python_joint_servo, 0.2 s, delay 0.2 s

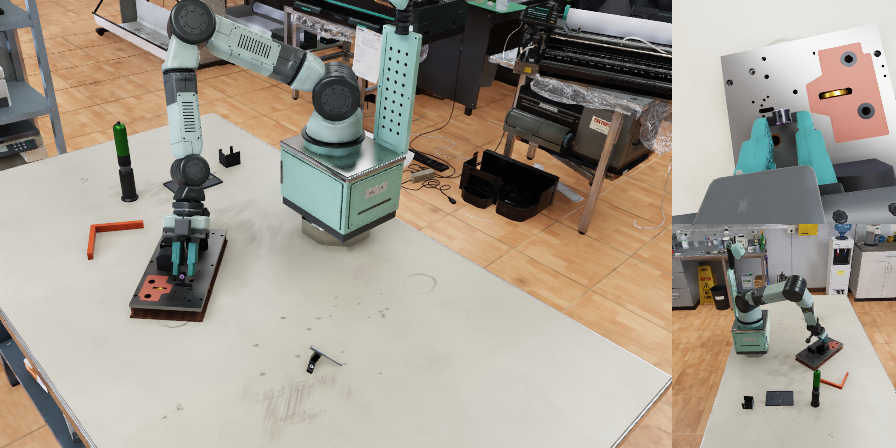R joints 40 61 35 121 -13 -10 -56, 465 -6 70, 39 41 -82, 71 -70 -1, 23. Camera 1001 1020 933, -59 -60 -54, -74 68 5
arm.servo_j([0.697, 1.060, 0.610, 2.120, -0.229, -0.172, -0.982])
arm.gripper.move(0.023)

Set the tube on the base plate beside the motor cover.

arm.servo_j([0.743, 1.002, 0.642, 2.161, -0.229, -0.138, -0.967])
arm.gripper.move(0.025)
